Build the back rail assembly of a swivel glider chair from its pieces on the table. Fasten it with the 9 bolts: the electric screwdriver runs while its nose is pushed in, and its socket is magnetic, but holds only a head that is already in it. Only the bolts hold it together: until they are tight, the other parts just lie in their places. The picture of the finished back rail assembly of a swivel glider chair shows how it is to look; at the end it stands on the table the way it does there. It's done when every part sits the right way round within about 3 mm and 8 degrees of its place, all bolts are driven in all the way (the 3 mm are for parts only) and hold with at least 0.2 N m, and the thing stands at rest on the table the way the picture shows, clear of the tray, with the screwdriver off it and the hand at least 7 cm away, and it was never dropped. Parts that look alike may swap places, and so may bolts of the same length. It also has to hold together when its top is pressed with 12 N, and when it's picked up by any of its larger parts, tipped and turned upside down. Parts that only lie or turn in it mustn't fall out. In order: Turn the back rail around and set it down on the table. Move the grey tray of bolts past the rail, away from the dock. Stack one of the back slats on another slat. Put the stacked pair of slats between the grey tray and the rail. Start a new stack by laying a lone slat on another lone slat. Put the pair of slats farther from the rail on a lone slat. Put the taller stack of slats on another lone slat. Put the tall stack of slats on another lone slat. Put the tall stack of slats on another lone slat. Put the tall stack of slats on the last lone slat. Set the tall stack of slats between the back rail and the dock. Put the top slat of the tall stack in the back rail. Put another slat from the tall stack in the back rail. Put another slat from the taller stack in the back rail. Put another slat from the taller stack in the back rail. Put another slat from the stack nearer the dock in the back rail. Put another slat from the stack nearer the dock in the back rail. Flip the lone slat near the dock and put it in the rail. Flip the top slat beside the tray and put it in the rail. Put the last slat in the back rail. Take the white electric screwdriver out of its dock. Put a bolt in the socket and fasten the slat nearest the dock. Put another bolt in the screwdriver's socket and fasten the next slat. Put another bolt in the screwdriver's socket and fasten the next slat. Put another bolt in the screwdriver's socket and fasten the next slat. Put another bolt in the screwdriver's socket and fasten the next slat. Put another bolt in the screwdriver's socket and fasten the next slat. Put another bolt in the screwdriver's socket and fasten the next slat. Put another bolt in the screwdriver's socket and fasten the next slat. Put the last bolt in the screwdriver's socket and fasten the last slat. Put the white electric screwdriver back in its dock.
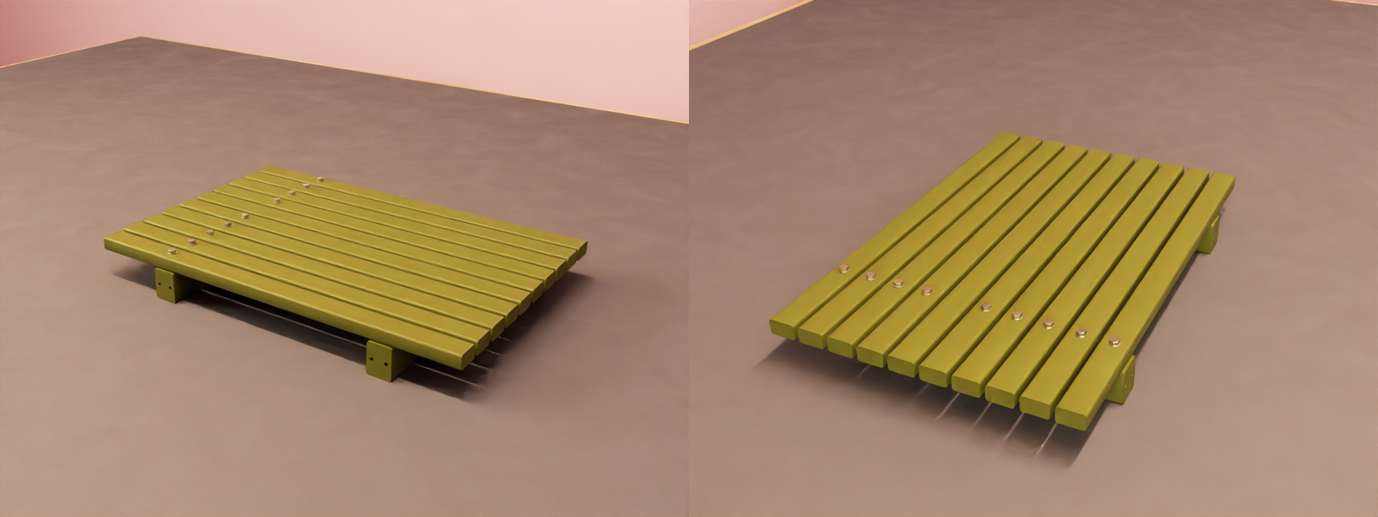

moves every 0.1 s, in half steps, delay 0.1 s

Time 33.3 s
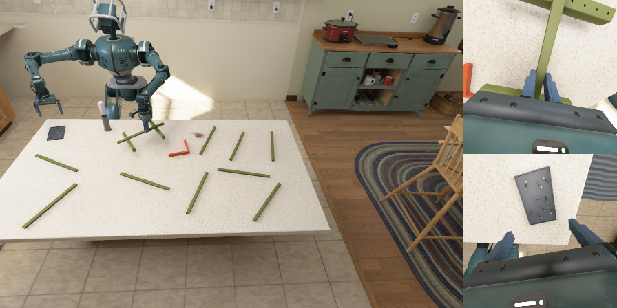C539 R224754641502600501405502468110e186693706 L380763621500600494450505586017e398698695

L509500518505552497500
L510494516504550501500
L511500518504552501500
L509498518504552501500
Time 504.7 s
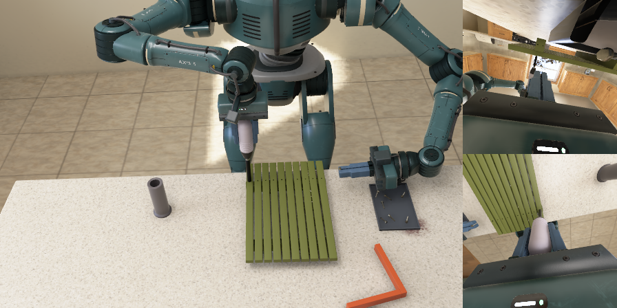C544 R489698475502600500400502502034e419639501 L546724471401511504496500400002e629698537

R500510498
hold
R500510500
hold
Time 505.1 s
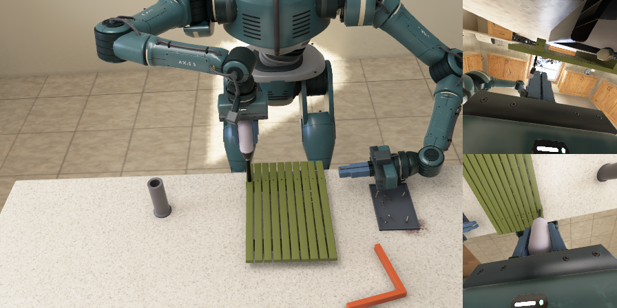C544 R489698475502600501400502502034e419639501 L546724471401511504496500400002e629698537

hold
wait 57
R500508500
R500496500
R500478500
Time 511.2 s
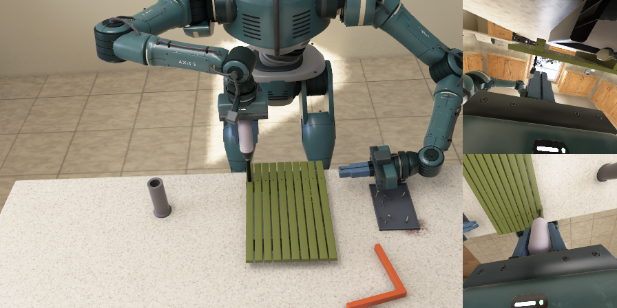C544 R489697475502600500400502502034e419639501 L546724471401511504496500400002e629698537

R504456498
R514434499
R542444499
R571464495
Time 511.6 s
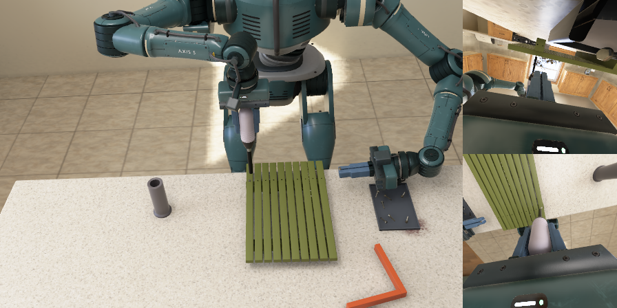C544 R490689475502600501400502502034e420635501 L546724471401511504496500400002e629698537

R591478492e584478470
R601484491
R605488493
R605490495
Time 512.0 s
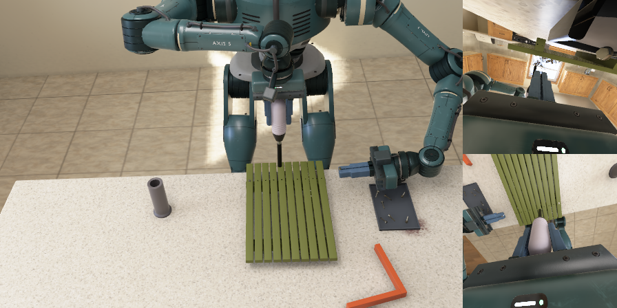C544 R512683473502600501400502502034e438631495 L546724471401511504496500400002e629697537

R603490495e601492493
R599490495
R587488494
R569488493
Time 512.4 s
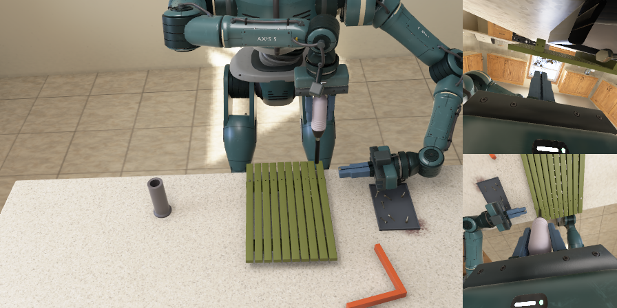C544 R534681472502600501400502502034e460630493 L546725471401511504496500400002e629698537

R540494495
R518498497
R504502498
R500502500
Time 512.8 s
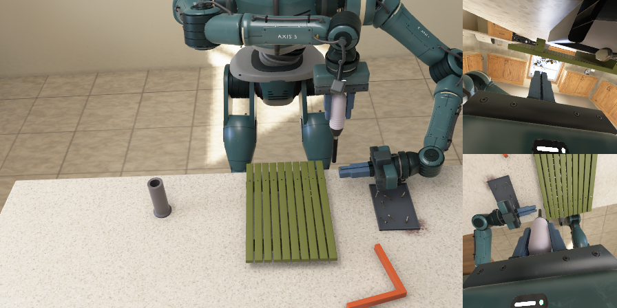C544 R542680471502600501400502502034e471630494 L546724471401511504496500400002e629698537

R498502500
hold
hold
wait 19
R504500500
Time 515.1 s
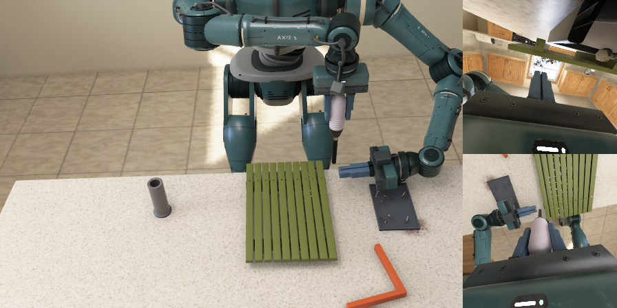C544 R542680471502600501400502502034e471631494 L546725471401511504496500400002e629698537

R512504499
R518510497
R518512497
R516512499
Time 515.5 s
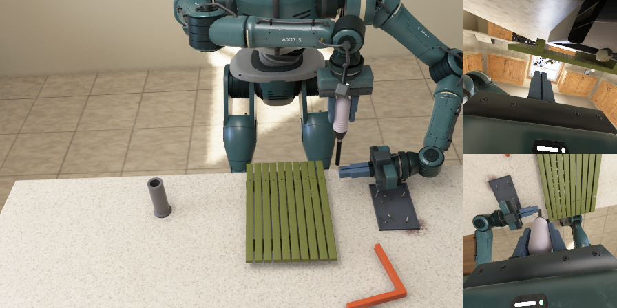C544 R544682471502600501400502502034e473632495 L546725471401511504496500400002e629698537

R508510501
R502508500
R498506500
hold
